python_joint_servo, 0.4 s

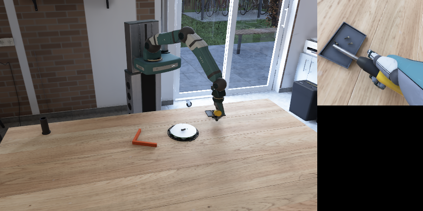R joints -8 64 73 43 -43, 615 61 20, -39 -46 -80, 51 61 -60, 0, tips 63 97 79, 21 40 81, 4 36 76. Torso joints 648. Base. Camera 1623 -928 803, -76 47 -45, 53 85 -1
arm.servo_j([-0.131, 1.119, 1.267, 0.751, -0.743])
arm.gripper.move(0.000)
arm.move_thumb(0.063, 0.097, 0.079)
arm.move_index(0.021, 0.040, 0.081)
arm.move_middle(0.004, 0.036, 0.076)
torso.move(0.648)
base.move(0.000, 0.000, 0.000)

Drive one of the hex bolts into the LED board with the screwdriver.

arm.servo_j([-0.138, 1.123, 1.243, 0.771, -0.736])
arm.move_thumb(0.065, 0.096, 0.080)
arm.move_index(0.021, 0.039, 0.072)
arm.move_middle(0.005, 0.039, 0.067)
